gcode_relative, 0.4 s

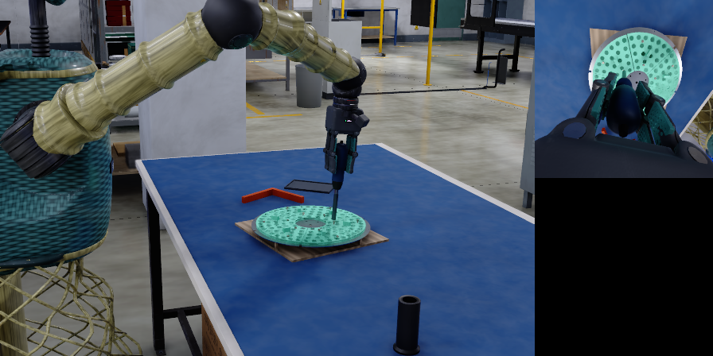R 776 -74 188, -8 -3 -100, -98 -15 8, 34. Base. Camera 370 -1765 646, 12 95 -27, 99 -13 0

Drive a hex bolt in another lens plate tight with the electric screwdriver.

G91 G1 X2.1 Y-0.6 Z-3.6 A-0.3 B0.5 C0.0 S24.0
